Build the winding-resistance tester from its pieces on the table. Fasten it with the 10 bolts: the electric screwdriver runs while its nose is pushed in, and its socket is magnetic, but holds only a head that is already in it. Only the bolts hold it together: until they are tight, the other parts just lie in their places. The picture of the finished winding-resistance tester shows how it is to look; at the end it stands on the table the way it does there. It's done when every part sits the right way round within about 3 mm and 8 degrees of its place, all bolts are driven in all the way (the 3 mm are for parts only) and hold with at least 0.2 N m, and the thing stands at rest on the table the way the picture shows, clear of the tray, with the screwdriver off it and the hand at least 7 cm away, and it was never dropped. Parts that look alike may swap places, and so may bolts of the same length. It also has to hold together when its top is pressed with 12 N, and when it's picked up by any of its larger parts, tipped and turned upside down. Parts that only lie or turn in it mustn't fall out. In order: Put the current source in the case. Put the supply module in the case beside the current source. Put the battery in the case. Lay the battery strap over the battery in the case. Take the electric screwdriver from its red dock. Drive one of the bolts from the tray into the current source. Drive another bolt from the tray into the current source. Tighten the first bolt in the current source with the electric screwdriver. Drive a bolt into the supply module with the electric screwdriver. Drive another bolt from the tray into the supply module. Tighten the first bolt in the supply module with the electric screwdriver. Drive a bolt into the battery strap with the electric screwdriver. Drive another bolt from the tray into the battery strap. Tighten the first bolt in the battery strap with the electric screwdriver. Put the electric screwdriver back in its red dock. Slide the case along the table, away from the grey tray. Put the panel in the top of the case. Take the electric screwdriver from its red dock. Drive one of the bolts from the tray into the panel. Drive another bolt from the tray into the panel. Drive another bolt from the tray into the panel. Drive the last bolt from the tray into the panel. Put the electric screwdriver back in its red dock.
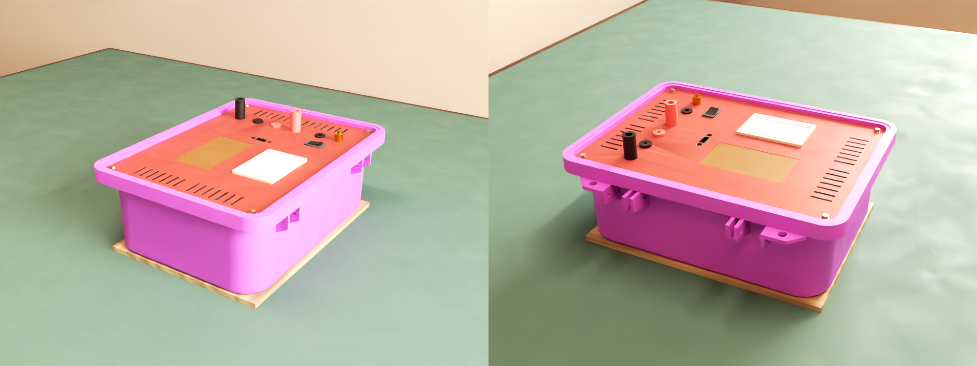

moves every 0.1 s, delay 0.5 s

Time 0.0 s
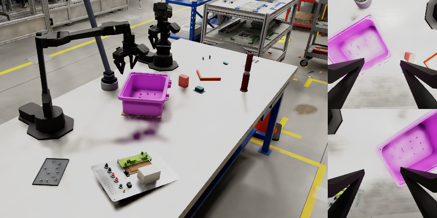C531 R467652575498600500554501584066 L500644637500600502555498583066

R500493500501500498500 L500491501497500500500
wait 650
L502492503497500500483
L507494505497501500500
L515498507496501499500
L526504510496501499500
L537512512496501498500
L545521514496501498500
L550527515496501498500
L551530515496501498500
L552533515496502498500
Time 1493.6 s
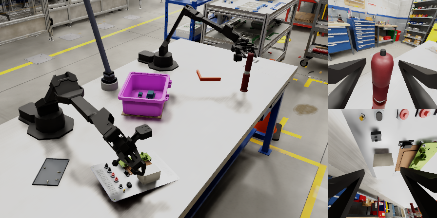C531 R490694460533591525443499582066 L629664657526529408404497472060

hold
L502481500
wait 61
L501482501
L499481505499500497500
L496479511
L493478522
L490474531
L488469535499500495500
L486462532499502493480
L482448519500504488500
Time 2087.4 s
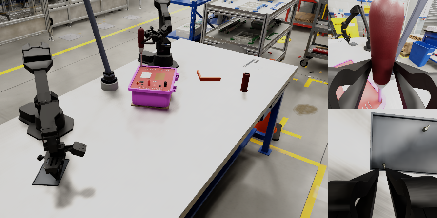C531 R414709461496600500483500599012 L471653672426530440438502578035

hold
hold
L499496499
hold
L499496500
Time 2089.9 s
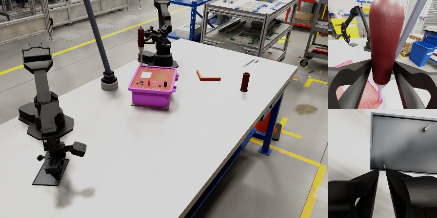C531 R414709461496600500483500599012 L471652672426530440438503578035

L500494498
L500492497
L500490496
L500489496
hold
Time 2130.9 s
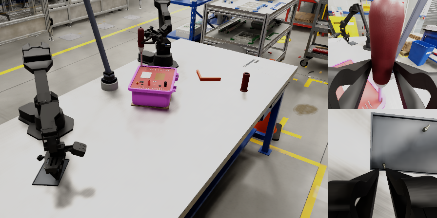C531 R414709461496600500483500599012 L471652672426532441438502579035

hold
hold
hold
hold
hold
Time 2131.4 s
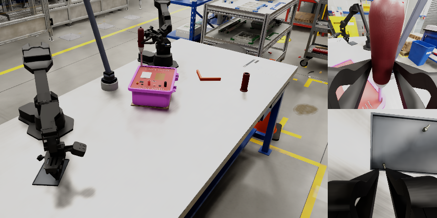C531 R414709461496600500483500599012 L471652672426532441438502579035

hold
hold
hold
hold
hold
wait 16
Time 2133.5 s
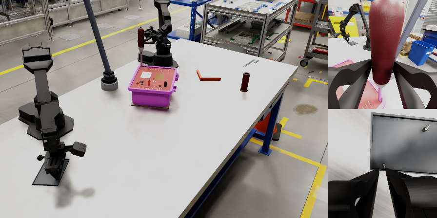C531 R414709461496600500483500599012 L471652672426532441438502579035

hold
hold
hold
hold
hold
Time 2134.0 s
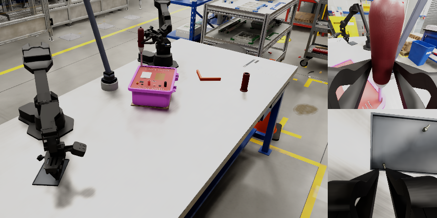C531 R414709461496600500483500599012 L471652672426532441438502579035

hold
hold
hold
hold
hold
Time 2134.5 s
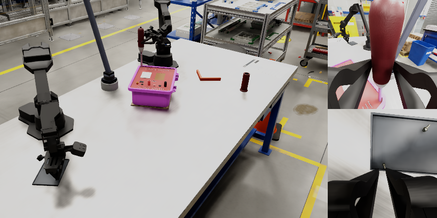C531 R414709461496600500483500599012 L471652672426532441438502579035

hold
hold
hold
hold
hold
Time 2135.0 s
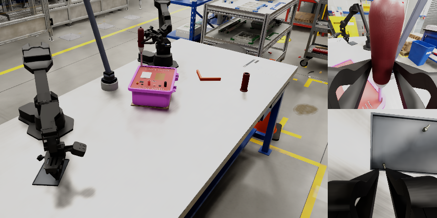C531 R414709461496600500483500599012 L471652672426532441438502579035

hold
hold
hold
hold
hold
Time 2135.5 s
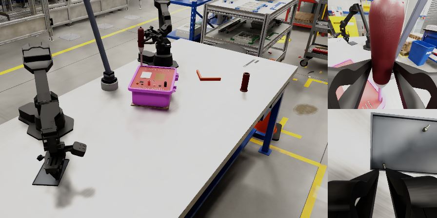C531 R414709461496600500483500599012 L471652672426532441438502579035

hold
hold
hold
hold
hold
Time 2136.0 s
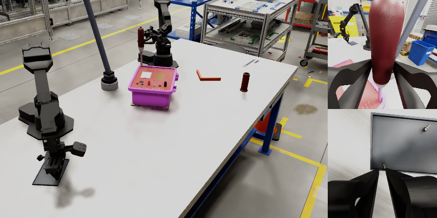C531 R414709461496600500483500599012 L471652672426532441438502579035

hold
hold
hold
hold
hold
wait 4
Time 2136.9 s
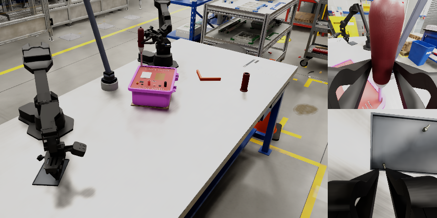C531 R414709461496600500483500599012 L471652672426532441438502579035

hold
hold
hold
hold
hold
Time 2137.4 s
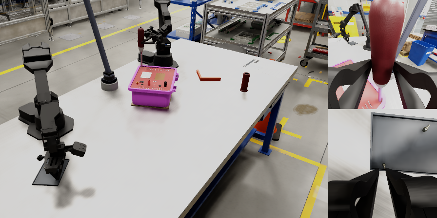C531 R414709461496600500483500599012 L471652672426532441438502579035

hold
hold
hold
hold
hold
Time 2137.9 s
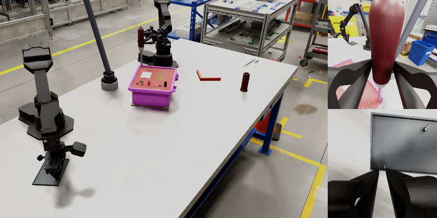C531 R414709461496600500483500599012 L471652672426532441438502579035

hold
hold
hold
hold
hold
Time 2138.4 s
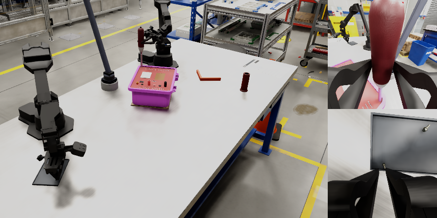C531 R414709461496600500483500599012 L471652672426532441438502579035

hold
hold
hold
hold
hold
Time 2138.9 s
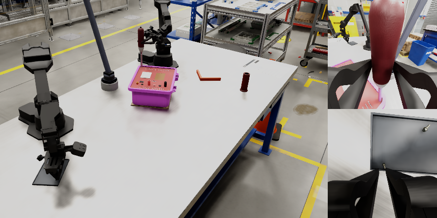C531 R414709461496600500483500599012 L471652672426532441438502579035

hold
hold
hold
hold
hold
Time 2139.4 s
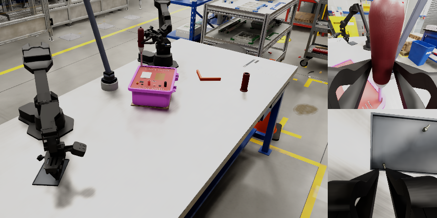C531 R414709461496600500483500599012 L471652672426532441438502579035

hold
hold
hold
hold
hold
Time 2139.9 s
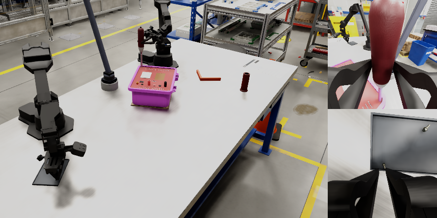C531 R414709461496600500483500599012 L471652672426532441438502579035

hold
hold
hold
hold
hold
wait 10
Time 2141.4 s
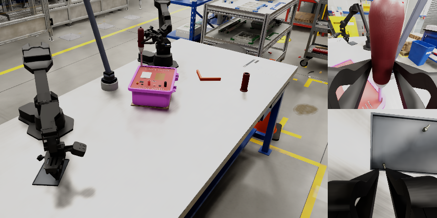C531 R414709461496600500483500599012 L471652672426532441438502579035

hold
hold
hold
hold
hold
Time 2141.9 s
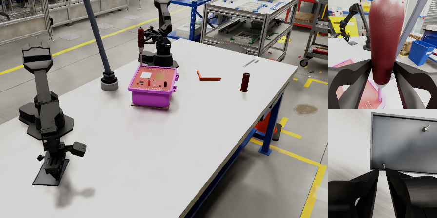C531 R414709461496600500483500599012 L471652672426532441438502579035

hold
hold
hold
hold
hold
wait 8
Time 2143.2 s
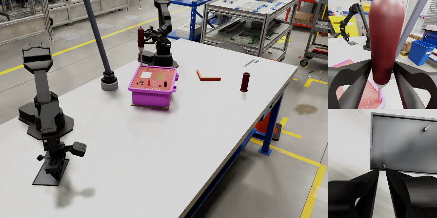C531 R414709461496600500483500599012 L471652672426532441438502579035

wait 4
L501490498
L502491500
L503493501
L503495503
hold
L503495502
hold
hold
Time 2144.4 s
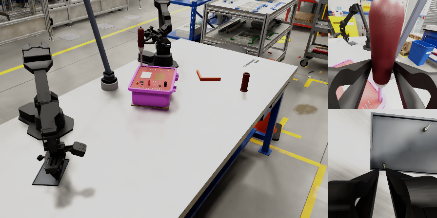C531 R414709461496600500483500599012 L471652672426532441439502579035

hold
hold
hold
hold
hold
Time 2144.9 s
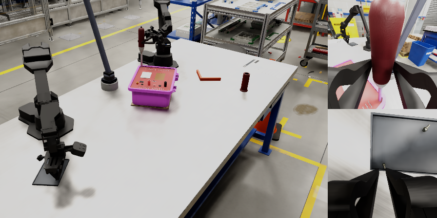C531 R414709461496600500483500599012 L472652673425531441438502579035

hold
hold
hold
hold
hold
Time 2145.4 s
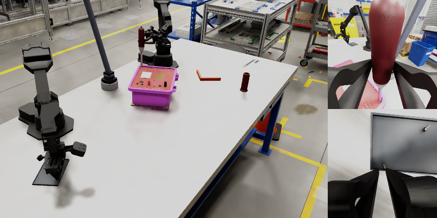C531 R414709461496600500483500599012 L472652673425531441438502579035

hold
hold
hold
hold
hold
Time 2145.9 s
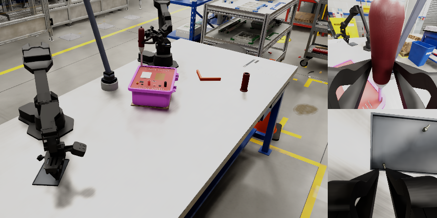C531 R414709461496600500483500599012 L472652673425531441438502579035

hold
hold
hold
hold
hold
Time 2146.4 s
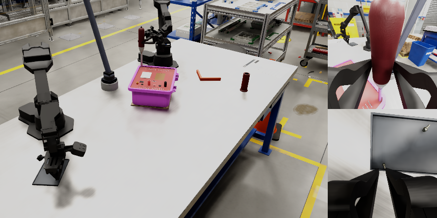C531 R414709461496600500483500599012 L472652673425531441438502579035

hold
hold
hold
hold
hold
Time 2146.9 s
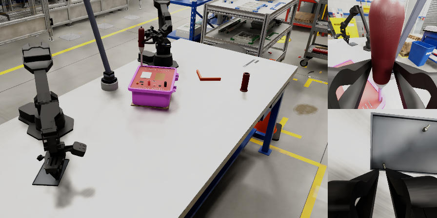C531 R414709461496600500483500599012 L472652673426531441438502579035

hold
hold
hold
hold
hold
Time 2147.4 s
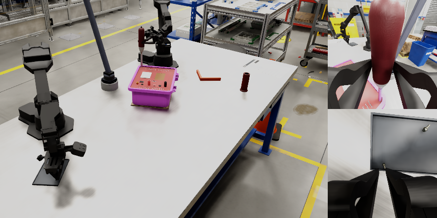C531 R414709461496600500483500599012 L472652673426531441438502579035

hold
hold
hold
hold
hold
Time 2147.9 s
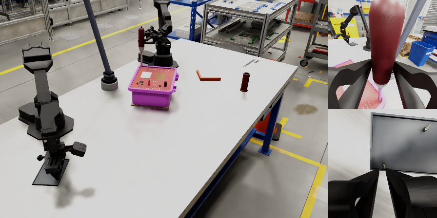C531 R414709461496600500483500599012 L472652673426531441438502579035

hold
hold
hold
hold
hold
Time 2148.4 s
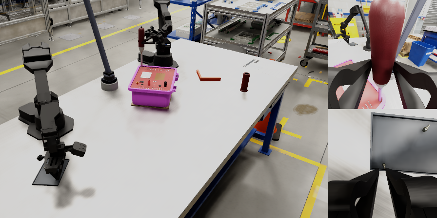C531 R414709461496600500483500599012 L472652673426531441438502579035

hold
hold
hold
hold
hold
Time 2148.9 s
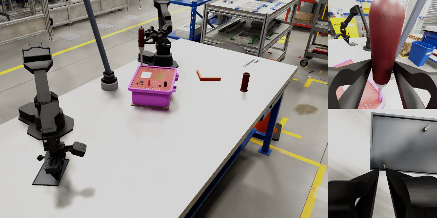C531 R414709461496600500483500599012 L472652673426531441438502579035

hold
hold
hold
hold
hold
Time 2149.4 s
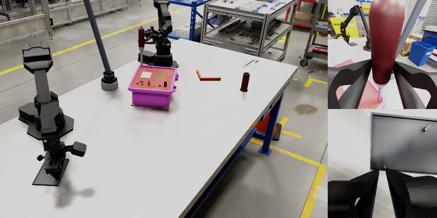C531 R414709461496600500483500599012 L472652673426531441438502579035

hold
hold
hold
hold
hold
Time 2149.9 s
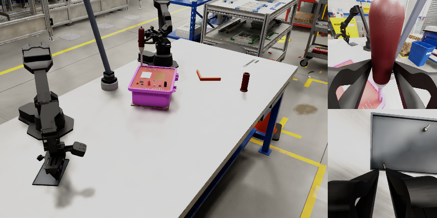C531 R414709461496600500483500599012 L472652673426531441438502579035

hold
hold
hold
hold
hold
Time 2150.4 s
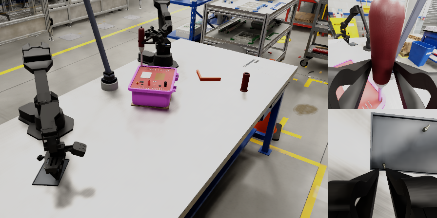C531 R414709461496600500483500599012 L472652673426531441438502579035

hold
hold
hold
hold
hold
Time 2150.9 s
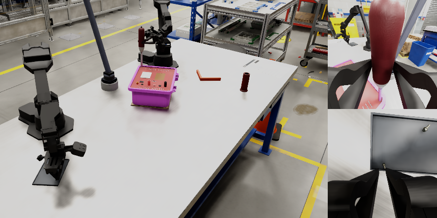C531 R414709461496600500483500599012 L472652673426531441438502579035

hold
hold
hold
hold
hold
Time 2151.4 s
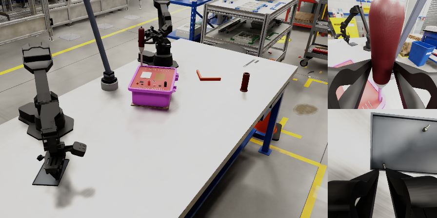C531 R414709461496600500483500599012 L472652673426531441438502579035

hold
hold
hold
hold
hold
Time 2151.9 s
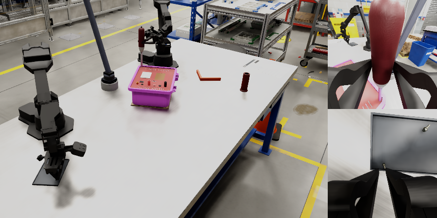C531 R414709461496600500483500599012 L472652673426531441438502579035

hold
hold
hold
hold
hold
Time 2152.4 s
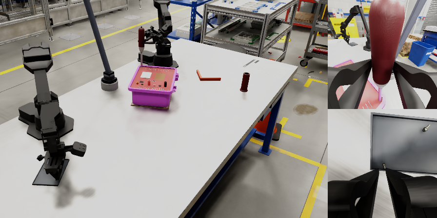C531 R414709461496600500483500599012 L472652673426531441438502579035

hold
hold
hold
hold
hold
